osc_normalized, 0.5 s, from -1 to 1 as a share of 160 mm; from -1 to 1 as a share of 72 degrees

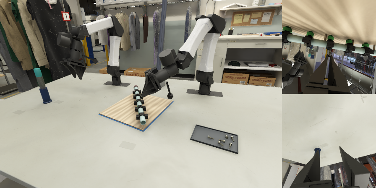R 312 -402 127, 40 -13 -91, 31 95 0, 61. L 346 23 76, 46 -78 -43, 87 50 2, 8. Camera 971 268 381, -84 -35 -41, -37 93 -4

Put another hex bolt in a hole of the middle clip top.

[0.000, 0.000, 0.000, 0.000, 0.000, 0.000, -0.64, -0.011, -0.001, -0.031, 0.000, 0.000, 0.000, 1.00]
